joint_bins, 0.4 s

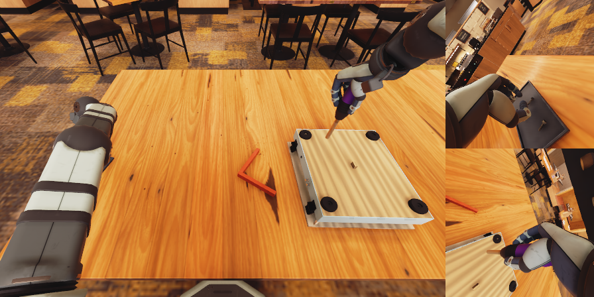R joints 154 44 49 97 67 -22 -64, 507 -285 269, -4 -18 -98, 93 34 -10, 25, tips 13 15 105, 18 52 106, 4 53 106, -10 46 103. L joints 98 6 -29 40 40 -94 103, 498 450 20, -6 5 -100, 95 -32 -8, 4, tips 14 -28 90, 15 -51 92, 5 -36 62, -8 -34 56. Torso joints 588. Base. Head 0 50. Camera 132 -1 557, 64 0 -77, 0 -100 0

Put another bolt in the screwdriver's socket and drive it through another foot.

128 128 128 128 128 128 128 33 128 128 128 128 128 128 128 128 128 128 128 128 119 130 132 121 126 132 132 12 128 128 128 128 128 128 128 128 128 128 128 128 128 128 128 128 128 128
